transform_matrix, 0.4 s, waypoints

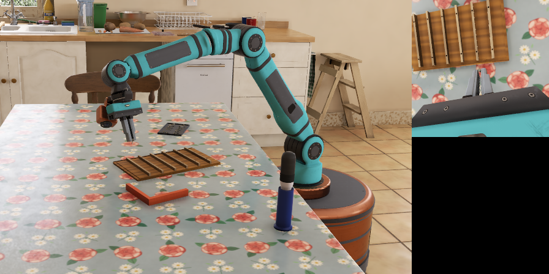R 945 -62 831, 1 41 -91, 100 -4 0, 6. Base. Camera 1954 1412 1395, -65 -70 -30, -74 67 3
matrix: 0.038 0.999 0.012 0.945 0.910 -0.039 0.413 -0.062 0.413 -0.004 -0.911 0.831; gripper: 0.006
base: 0.000 0.000 0.000

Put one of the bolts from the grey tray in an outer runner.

matrix: 0.115 0.991 0.071 0.987 0.831 -0.135 0.539 -0.028 0.544 -0.003 -0.839 0.811; gripper: 0.005
